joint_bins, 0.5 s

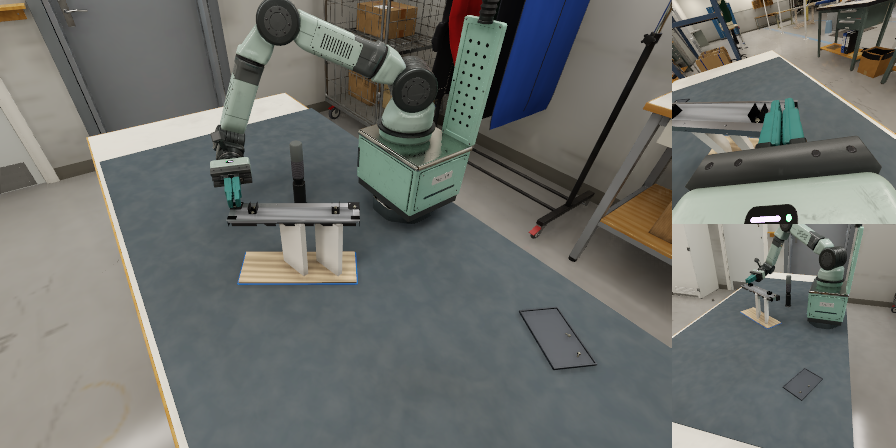R joints 32 60 9 97 75 76 25, 523 -36 968, 33 92 -20, 94 -34 0, 6. Camera 703 676 1482, -42 -64 -65, -84 55 0

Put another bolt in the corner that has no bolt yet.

128 130 128 127 128 128 127 1
